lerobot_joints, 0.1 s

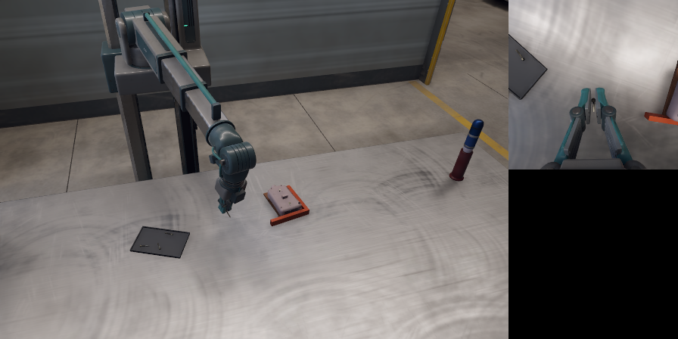R joints -13 83 160 158 -3 -101 -8, 736 150 92, -29 -11 -95, -36 93 0, 6. Torso joints 670. Base. Camera 1572 5 888, -76 21 -62, 26 97 1
{"j1.pos": -13.2, "j2.pos": 83.2, "j3.pos": 159.8, "j4.pos": 158.2, "j5.pos": -2.6, "j6.pos": -101.0, "j7.pos": -8.2, "grip.pos": 6, "t1.pos": 670.0, "forward.pos": 0.0, "left.pos": 0.0, "turn_left.pos": 0.0}

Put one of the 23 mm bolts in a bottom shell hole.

{"j1.pos": -15.5, "j2.pos": 83.2, "j3.pos": 162.8, "j4.pos": 161.3, "j5.pos": -6.3, "j6.pos": -102.3, "j7.pos": -17.9, "grip.pos": 0, "t1.pos": 670.0, "forward.pos": 0.0, "left.pos": 0.2, "turn_left.pos": 0.0}
